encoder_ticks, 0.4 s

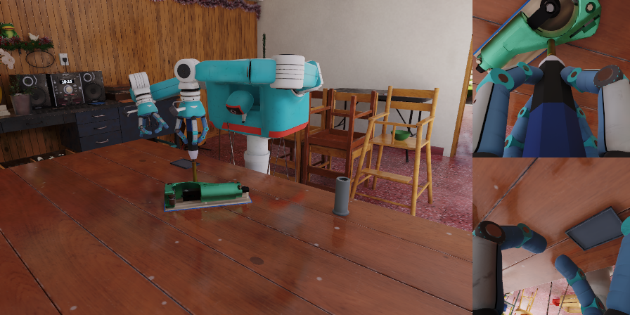R joints 52 56 -36 116 -92 95 62, 413 -209 919, -1 29 -96, -100 -1 1, 16, tips 0 -15 111, 92 0 112, 0 15 111, -97 0 108. L joints 91 43 -73 90 -84 91 35, 493 128 961, 0 0 -100, 86 -51 0, 25, tips 0 21 122, 19 0 123, 0 -17 122, -19 0 123. Torso joints 396. Base. Camera 1146 902 1216, -71 -64 -30, -67 75 -2
2639,2686,1637,3366,1001,3126,2755,16,0,-15,111,92,0,112,0,15,111,-97,0,108,3085,2538,1220,3067,1093,3082,2442,25,0,21,122,19,0,123,0,-17,122,-19,0,123,396,0,0,2048

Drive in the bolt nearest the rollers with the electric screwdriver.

2639,2686,1636,3364,1000,3126,2754,16,0,-14,111,96,0,108,0,14,111,-97,0,108,3128,2492,1231,2961,1113,3118,2397,10,0,-5,106,-18,0,95,0,18,95,18,0,94,396,0,0,2048
